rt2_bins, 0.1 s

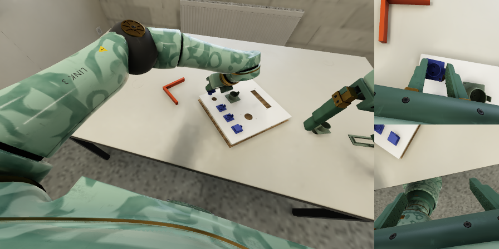R 370 -242 286, 0 0 -100, 0 -100 0, 110. L 626 28 104, 42 38 -83, 61 -79 -5, 31. Base. Head 15 58. Camera 170 17 512, 51 14 -85, 26 -97 0

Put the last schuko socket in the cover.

0 128 128 128 128 128 128 0 129 123 124 127 126 131 191 128 128 128 128 128
